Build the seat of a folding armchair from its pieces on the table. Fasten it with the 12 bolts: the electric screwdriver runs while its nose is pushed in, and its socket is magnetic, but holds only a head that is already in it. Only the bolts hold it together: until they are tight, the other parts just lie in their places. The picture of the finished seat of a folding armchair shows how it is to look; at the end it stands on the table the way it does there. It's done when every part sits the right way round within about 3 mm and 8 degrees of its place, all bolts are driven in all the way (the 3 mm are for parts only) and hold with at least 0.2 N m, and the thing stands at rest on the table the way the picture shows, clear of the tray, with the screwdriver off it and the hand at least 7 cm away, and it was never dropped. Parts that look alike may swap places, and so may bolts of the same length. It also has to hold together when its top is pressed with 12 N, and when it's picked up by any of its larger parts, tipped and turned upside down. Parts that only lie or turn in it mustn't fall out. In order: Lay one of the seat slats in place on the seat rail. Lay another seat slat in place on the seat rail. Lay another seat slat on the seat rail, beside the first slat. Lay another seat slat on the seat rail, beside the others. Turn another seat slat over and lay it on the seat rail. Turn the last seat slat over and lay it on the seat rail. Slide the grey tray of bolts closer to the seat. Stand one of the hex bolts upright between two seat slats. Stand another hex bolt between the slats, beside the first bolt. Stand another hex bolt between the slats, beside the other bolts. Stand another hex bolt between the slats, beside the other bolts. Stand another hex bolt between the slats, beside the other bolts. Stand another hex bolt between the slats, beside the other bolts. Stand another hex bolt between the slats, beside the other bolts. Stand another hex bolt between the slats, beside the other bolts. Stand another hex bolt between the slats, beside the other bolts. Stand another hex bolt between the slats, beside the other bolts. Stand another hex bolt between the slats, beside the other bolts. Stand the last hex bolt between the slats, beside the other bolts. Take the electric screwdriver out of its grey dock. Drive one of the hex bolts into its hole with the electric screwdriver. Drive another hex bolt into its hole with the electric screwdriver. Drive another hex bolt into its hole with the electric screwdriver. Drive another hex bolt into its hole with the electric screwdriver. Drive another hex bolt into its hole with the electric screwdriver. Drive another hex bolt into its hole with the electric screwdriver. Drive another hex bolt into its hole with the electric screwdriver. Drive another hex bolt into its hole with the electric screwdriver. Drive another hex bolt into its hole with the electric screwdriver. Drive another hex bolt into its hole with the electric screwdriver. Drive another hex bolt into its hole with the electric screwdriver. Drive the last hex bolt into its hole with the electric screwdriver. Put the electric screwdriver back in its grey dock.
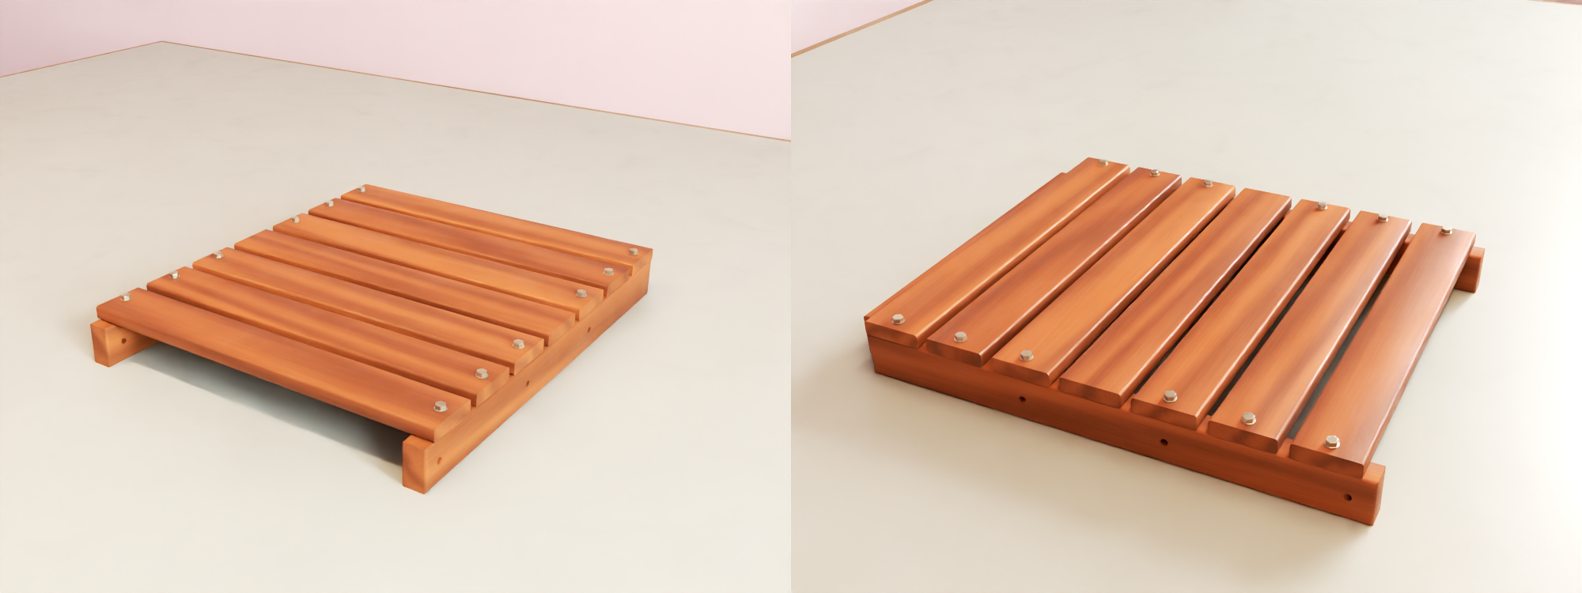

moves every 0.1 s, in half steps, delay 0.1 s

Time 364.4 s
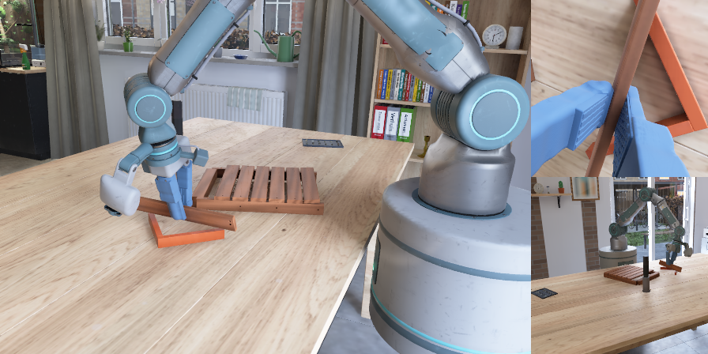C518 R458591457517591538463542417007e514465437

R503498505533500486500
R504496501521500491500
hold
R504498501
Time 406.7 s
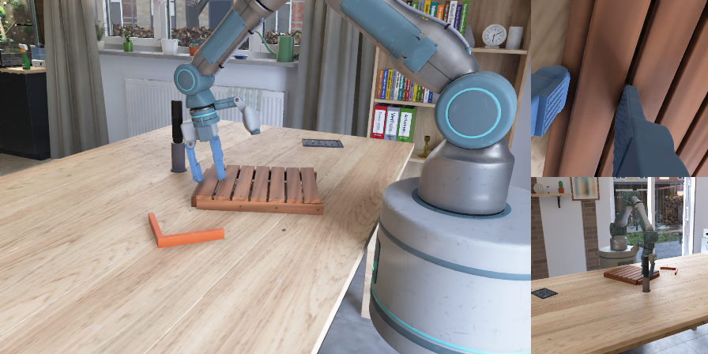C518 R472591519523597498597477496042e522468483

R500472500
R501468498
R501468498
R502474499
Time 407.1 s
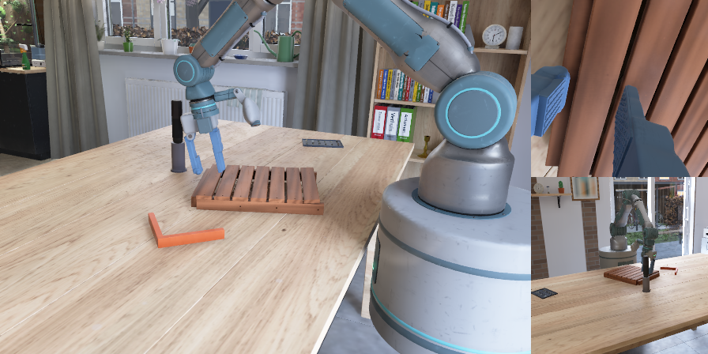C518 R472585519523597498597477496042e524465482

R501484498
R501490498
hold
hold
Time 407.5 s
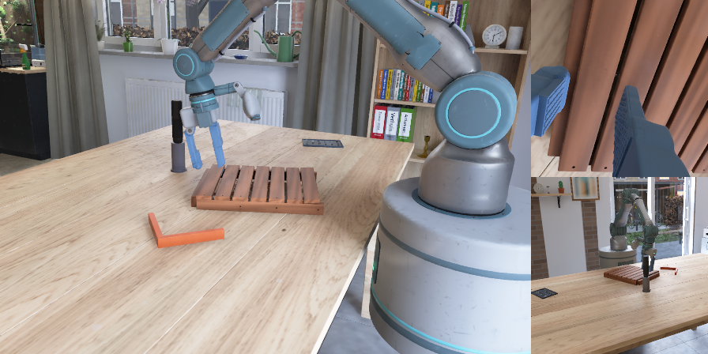C518 R472583519523597498597477496042e524464482

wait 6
B500493500
B500478501
R503498503500500500500 B500464501
B500457501
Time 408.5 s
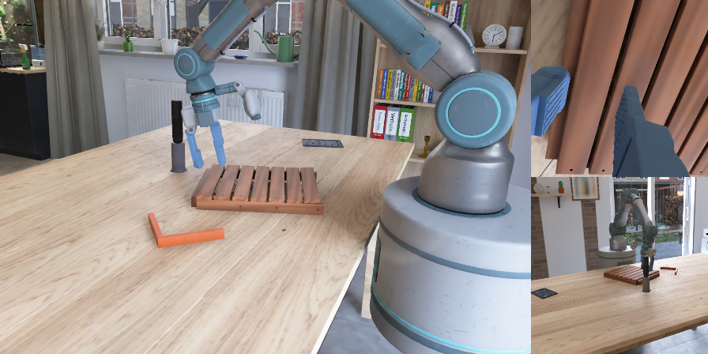C518 R474583524523597499597477496042e527465489

B500460501
B500471501
hold
hold
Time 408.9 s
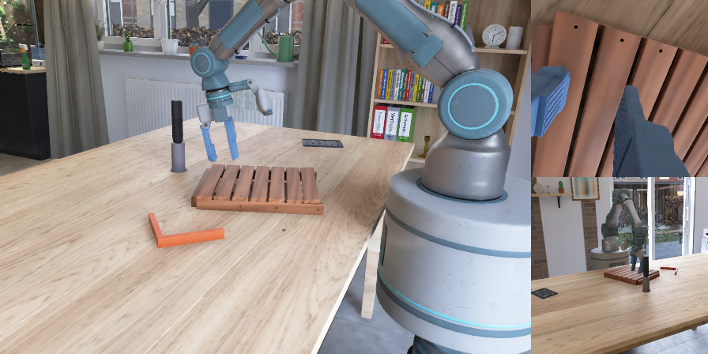C518 R480583538523597498597477496042e532465500

hold
hold
hold
hold
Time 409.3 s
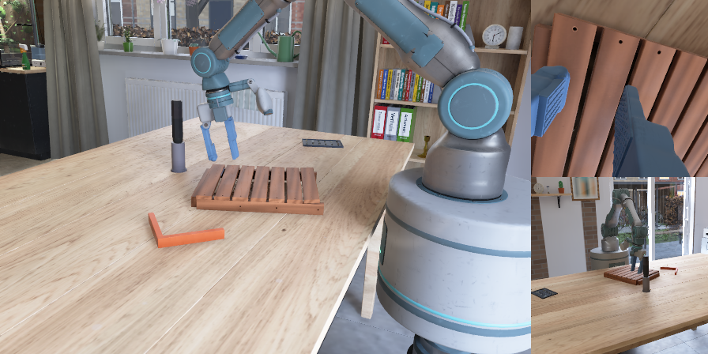C518 R480583538523597498597477496042e532465500

hold
hold
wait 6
R504498501500502500500
R507498506502508501500
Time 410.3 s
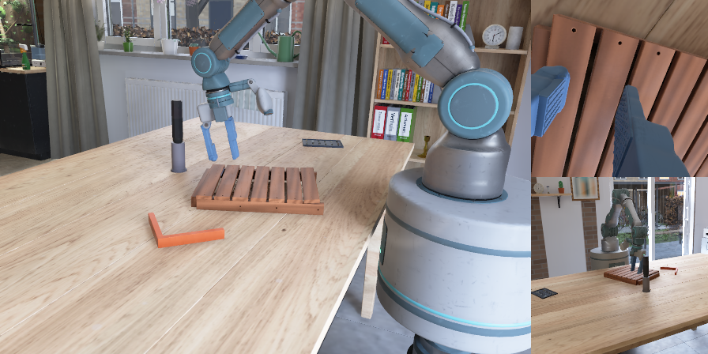C518 R480583538523597498597477496042e532465500

R513498514506518502478
R518500524508532502500
R526500534510542503500
R530500541512550503500
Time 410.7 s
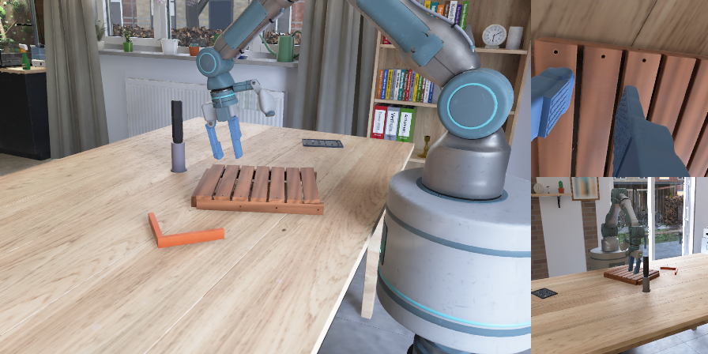C518 R483583543522598498594479473021e534464503

R533500544513558504500
R539502548514562502500
R540502550514566502500
R541500553516566502500
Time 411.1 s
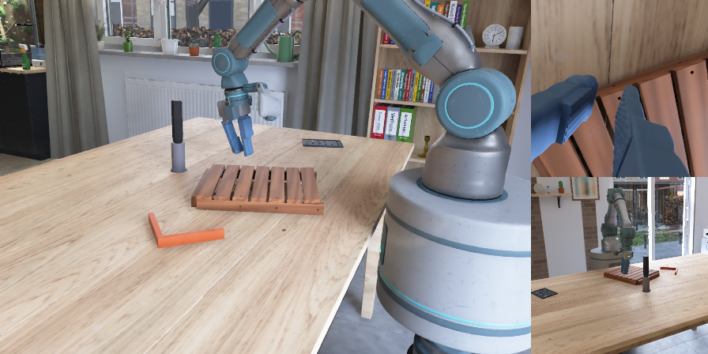C518 R491584554519598498572485432020e539463508

R540500550515566504500
R538500550513566504500
R538500550513566504500
R538500550512562503500
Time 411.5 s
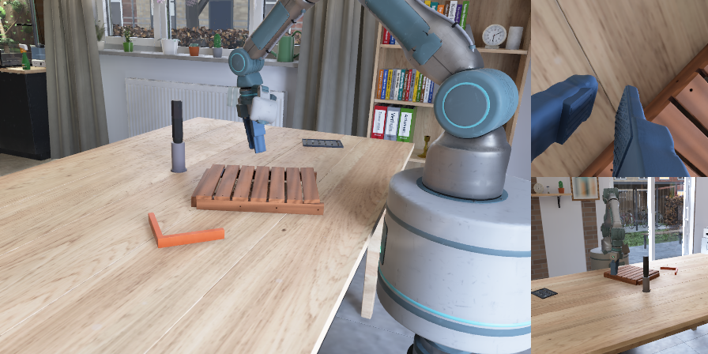C518 R499585565516599499529494405020e544463514

R536500549512562503500
R536500549512564503500
R538500550512566503500
R541500553512566503500
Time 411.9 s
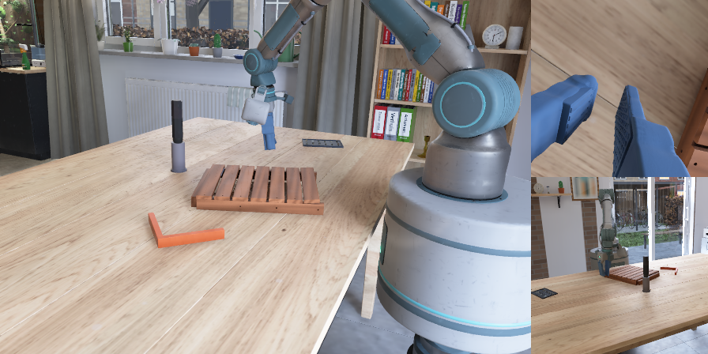C518 R507585577514599499481502402020e549464520

R540502552512566503500
R538502550512568503500
R538500550510568503500
R540500550510566503500
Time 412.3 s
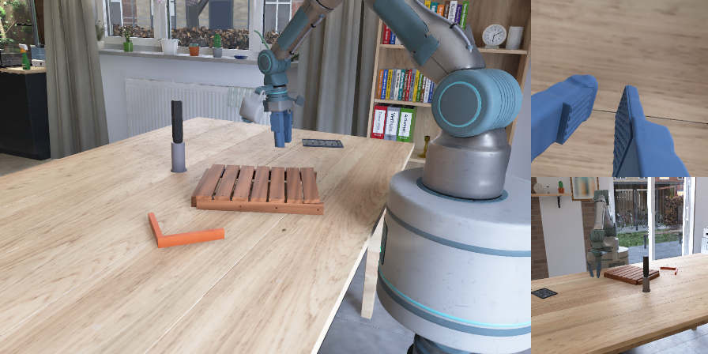C518 R516586588511599499435507425020e554466526

R540500550510566503500
R537498547510564503500
R534498549510562503500
R534500551507564504500
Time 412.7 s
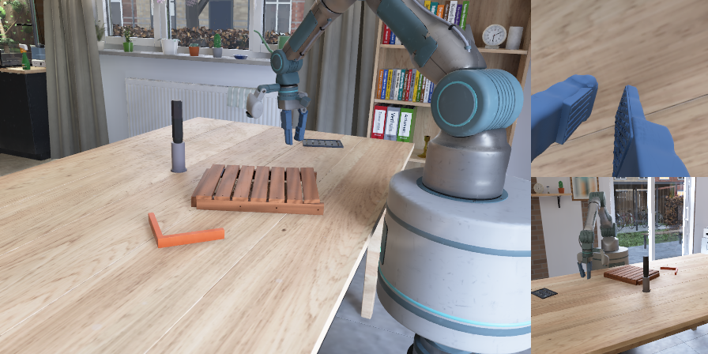C518 R524587600509600500407509465020e558469532

R536500551507566504500
R538500552508568502500
R538500552508568502500
R540500552507566504500
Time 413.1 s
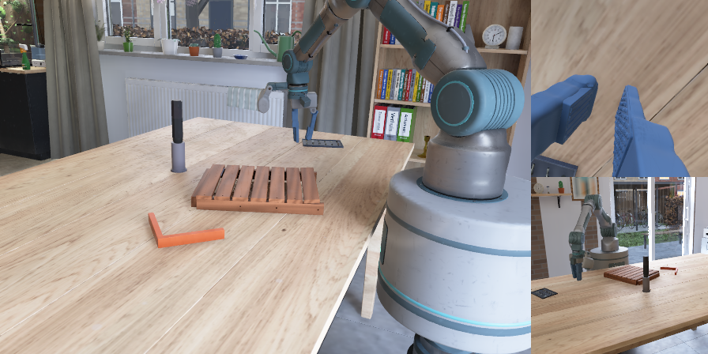C518 R531587612507600500402507516020e563474538

R540498550505566504500
R538498550505564504500
R537500547505562504500
R536500549505564504500
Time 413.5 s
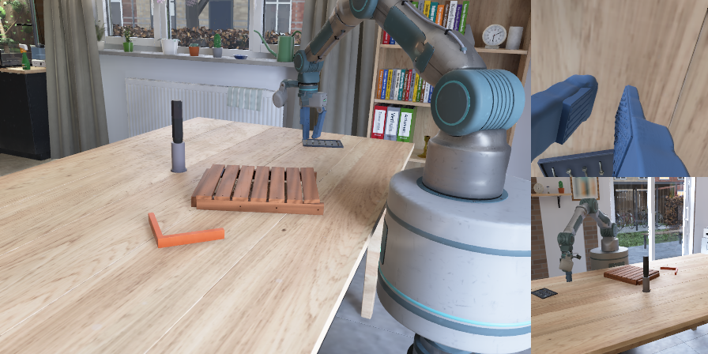C518 R539588623504600500421504561020e568479544

R536500551503566503500
R538500552503568503500
R538502550503568503500
R539506548503566503500
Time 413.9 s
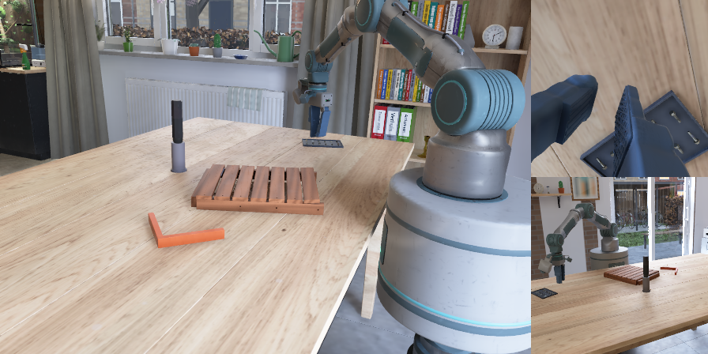C518 R547588635501600499461501592020e573488550

R534510543501558502500
R530514535502546501500
R522516527502534501500
R514518516502524501500
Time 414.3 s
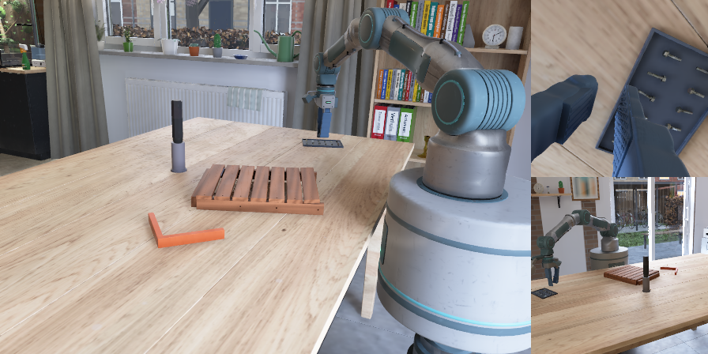C518 R554592643500600499497501600020e576499555

R508516508502514501500
R504514501502506501500
R502506499
R501502496
